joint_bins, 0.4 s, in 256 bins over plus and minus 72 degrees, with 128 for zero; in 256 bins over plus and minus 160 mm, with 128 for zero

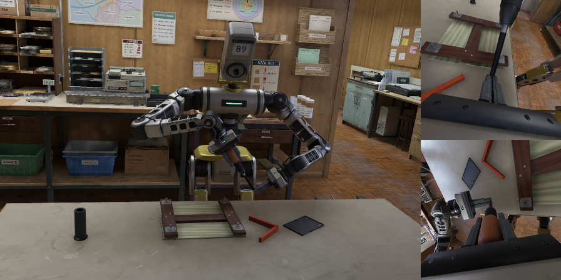R joints 64 42 -65 121 86 -72 73, 364 -27 987, 1 57 -82, 1 -82 -57, 34. L joints 24 46 -44 107 -86 59 -62, 367 73 857, -3 -81 -59, -100 3 0, 2. Torso joints 426. Base. Camera 1874 -374 1515, -95 15 -28, 14 99 6

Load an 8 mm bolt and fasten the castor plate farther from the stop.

129 129 130 129 131 127 128 57 128 128 128 128 128 128 127 0 128 128 128 128
